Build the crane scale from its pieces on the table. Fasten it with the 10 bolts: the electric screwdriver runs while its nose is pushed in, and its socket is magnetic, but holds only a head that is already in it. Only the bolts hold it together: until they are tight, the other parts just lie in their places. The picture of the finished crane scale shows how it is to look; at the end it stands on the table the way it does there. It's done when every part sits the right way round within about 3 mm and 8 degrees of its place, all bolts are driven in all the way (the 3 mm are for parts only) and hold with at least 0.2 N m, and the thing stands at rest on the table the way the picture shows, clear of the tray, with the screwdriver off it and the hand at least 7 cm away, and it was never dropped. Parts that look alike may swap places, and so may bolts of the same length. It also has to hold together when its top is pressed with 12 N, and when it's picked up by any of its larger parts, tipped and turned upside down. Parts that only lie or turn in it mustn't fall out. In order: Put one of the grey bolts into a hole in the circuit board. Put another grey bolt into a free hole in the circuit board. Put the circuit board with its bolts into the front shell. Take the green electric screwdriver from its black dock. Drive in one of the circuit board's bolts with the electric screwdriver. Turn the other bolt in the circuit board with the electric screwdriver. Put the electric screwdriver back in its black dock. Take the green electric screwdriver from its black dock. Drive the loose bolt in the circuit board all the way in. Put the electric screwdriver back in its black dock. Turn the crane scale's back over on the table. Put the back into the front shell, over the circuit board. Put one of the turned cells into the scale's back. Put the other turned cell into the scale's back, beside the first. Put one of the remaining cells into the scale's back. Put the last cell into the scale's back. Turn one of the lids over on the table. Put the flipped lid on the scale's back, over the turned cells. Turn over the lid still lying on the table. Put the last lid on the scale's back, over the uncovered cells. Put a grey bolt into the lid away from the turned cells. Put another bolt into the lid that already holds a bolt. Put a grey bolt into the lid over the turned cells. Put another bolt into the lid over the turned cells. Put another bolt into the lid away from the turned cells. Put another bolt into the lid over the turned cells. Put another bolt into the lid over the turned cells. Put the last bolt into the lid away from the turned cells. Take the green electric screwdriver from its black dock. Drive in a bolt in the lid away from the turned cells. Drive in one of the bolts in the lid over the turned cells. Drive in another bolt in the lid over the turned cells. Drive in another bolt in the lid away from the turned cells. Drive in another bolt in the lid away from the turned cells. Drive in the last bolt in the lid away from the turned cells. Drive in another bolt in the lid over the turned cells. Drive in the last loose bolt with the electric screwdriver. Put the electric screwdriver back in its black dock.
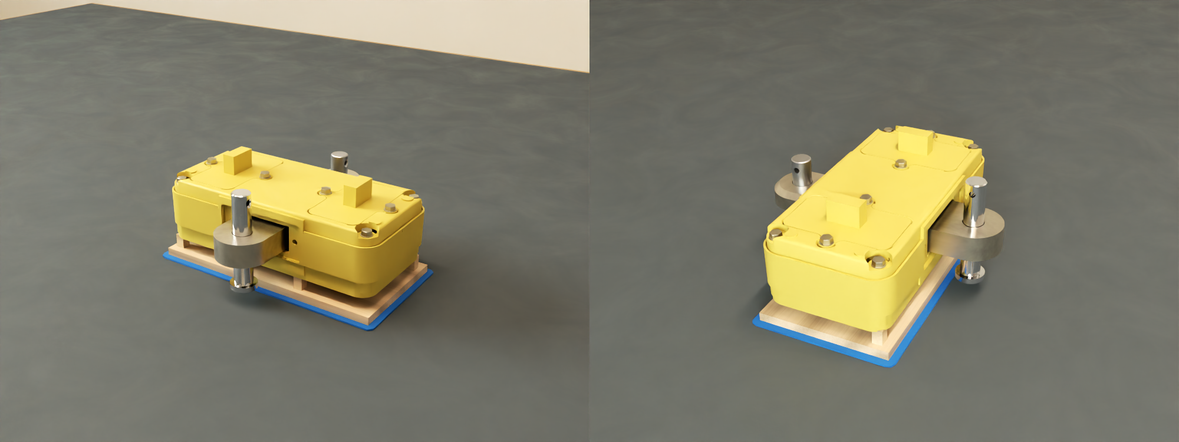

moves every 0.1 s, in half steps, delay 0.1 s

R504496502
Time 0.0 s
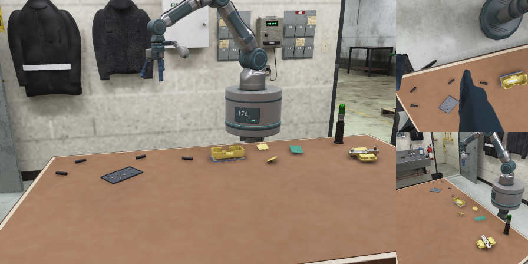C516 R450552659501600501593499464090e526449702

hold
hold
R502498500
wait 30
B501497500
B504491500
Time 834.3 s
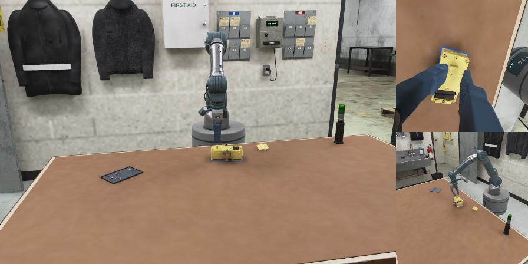C516 R519613609500598521505479598026e522507681

B517470500
B522461500
B527453500
B530447499
B532443499
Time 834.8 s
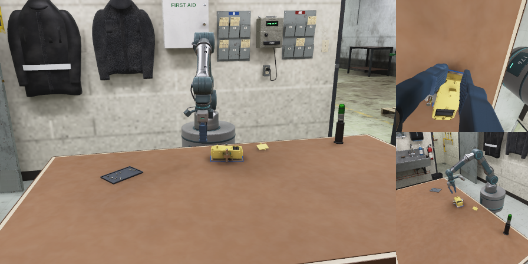C516 R500613606500598521505479598026e503507678

B534441500
B534440500
B533442499
B531446499
B528451500
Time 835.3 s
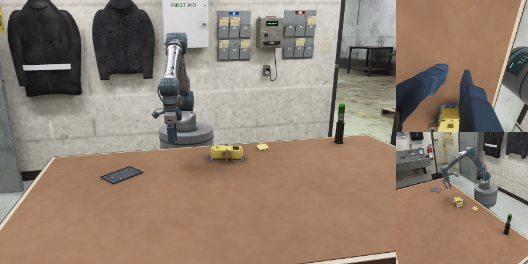C516 R465613601500598521505479598026e468507673

B524458500
B519466500
B514476500
B508486500
hold
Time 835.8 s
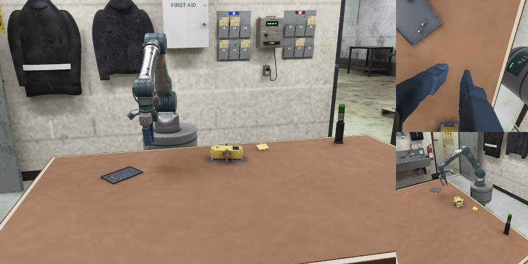C516 R441613597501598521505479598026e445507669

hold
hold
hold
hold
hold
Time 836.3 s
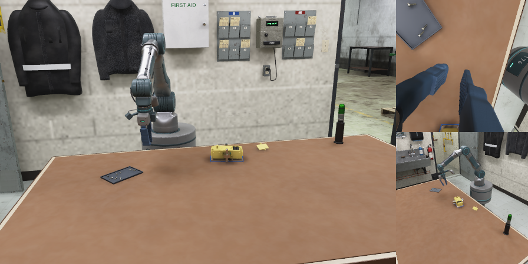C516 R440613597500598521505479598026e444507669

hold
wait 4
R504498504
R516500507498504502500
R537500512498508502506
R563496519498514504500
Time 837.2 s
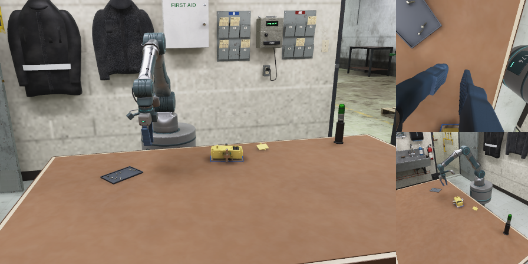C516 R443613597500598520507480598026e444506669

R583496524496518506510
R595496525494520508500
R599500527496520506505
R599500529496522506500
R601500531496522504505
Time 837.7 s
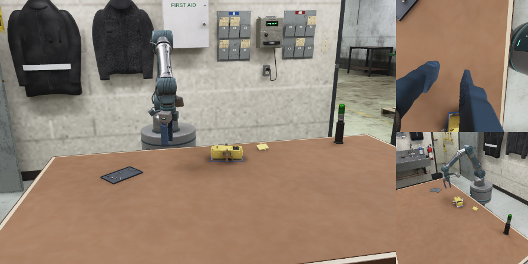C516 R466613603497599517524485596042e453503675

R605502527494522504500
R605504521494522502505
R605502517494522502500
R605500517494522502505
R605502523496522502500
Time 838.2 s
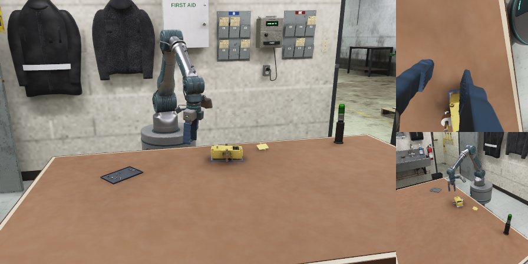C516 R493615609494599512544492589057e464503678

R603506529496522500505
R605504527494522500500
R605502527494522500504
R605502527494522500500
R605502525494522498505
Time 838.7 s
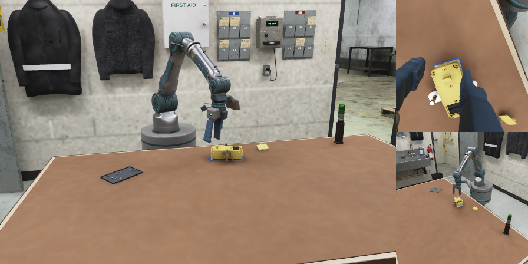C516 R521616616494599508562497579064e476506679

R607500525496522498500
R605500525496522498500
R603500523494520498500
R603500523494520496500
R603504523496522496500
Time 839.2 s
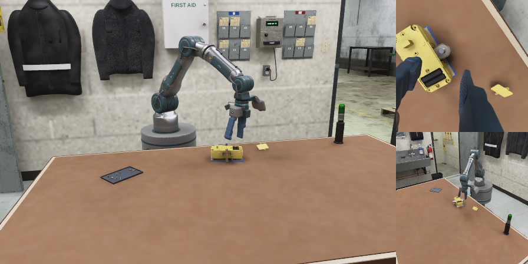C516 R548617622495600504576501565069e489511680

R603506523496522496500
R603506527496522496500
R601504527496522496500
R597502525496520496500
R581500520496516496500
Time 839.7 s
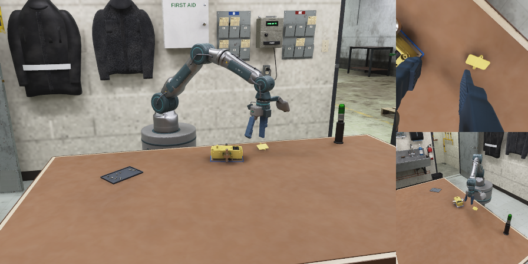C516 R575619628497600502588502548069e504520681

R557498515498512496500
R532496508
R512496503500502498500
hold
hold
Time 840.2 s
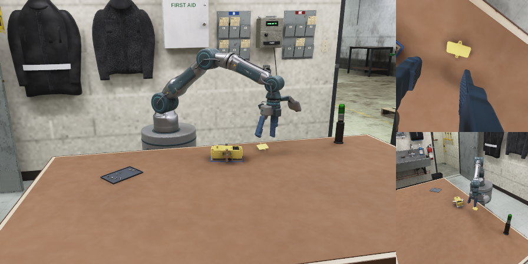C516 R586619630499600501591501541069e511527681

hold
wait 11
R498498504
R498504508496500498500
R495512514490498492500
R495524522483496485500
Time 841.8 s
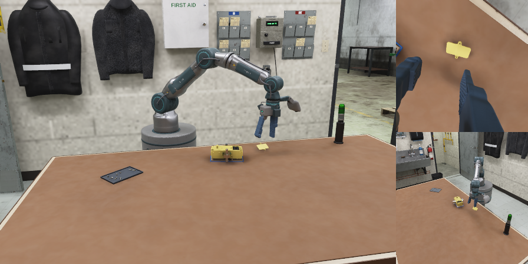C516 R586620631500600499591500541069e511526682

R490534532475496479500
R492542536471496477500
R494542536473496479500
R497540528481496485500
R497534518490498492493
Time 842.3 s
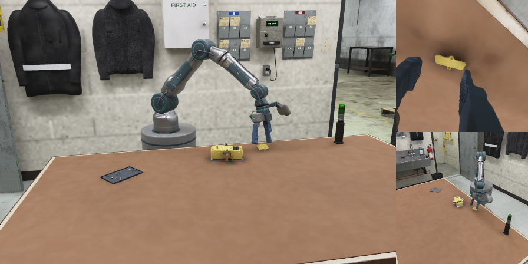C516 R585631639518596479589493546069e505515691

R496524506
R494516500
R494508500
R494502502
hold
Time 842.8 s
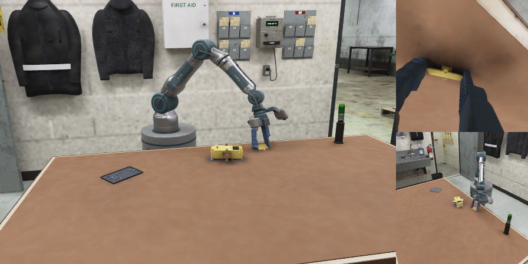C516 R584636639521595477588492546062e505516692

hold
R500496502498500500490
hold
hold
hold
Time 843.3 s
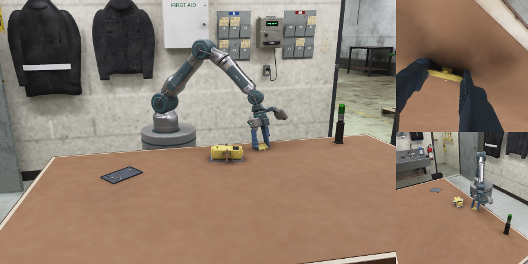C516 R584636640521595476588493546057e505515692

R498498502
R498498502500500500493
R498496502500500500504
hold
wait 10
R500498500500510500500
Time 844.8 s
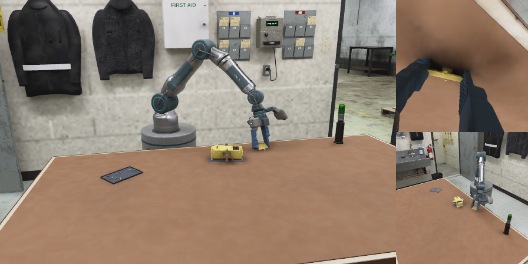C516 R583636640520595476588493546057e505515692

R500498496500522500500
R500498492500540500500
R501496488500556500500
R499494484498566500500
R497494484498568500500
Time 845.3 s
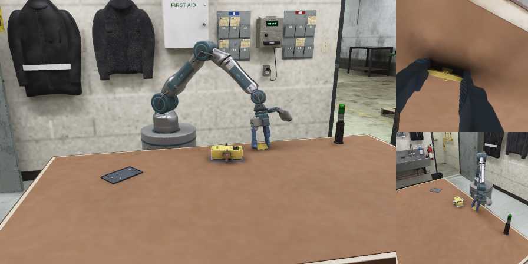C516 R584636638513595472598493520057e508517692

R493494486504562498500
R493494490514550497500
R492492492532532492500
R494490494551514485500
R496488494561504479500
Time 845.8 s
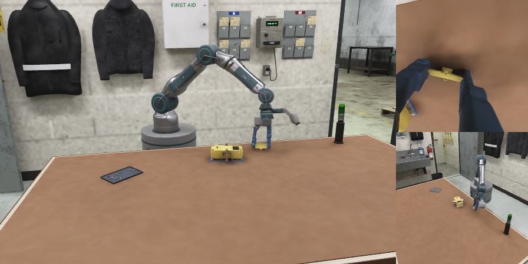C516 R583635634501598479595493471057e511522688

R498488496567500475500
R500490496569498474500
R498492496571498474500
R498492494571500474500
R498492492569500474500
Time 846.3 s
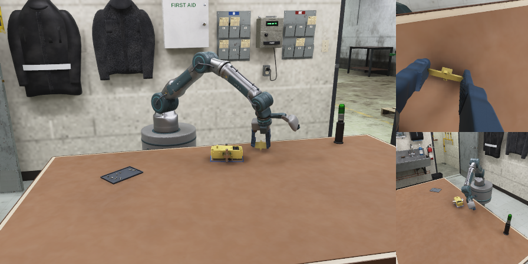C516 R582633632520591536593494464057e507532668

R498494492565500475500
R496500492559500477500
R495506490537500486500
R491508486506500496500
R491512486472500507500
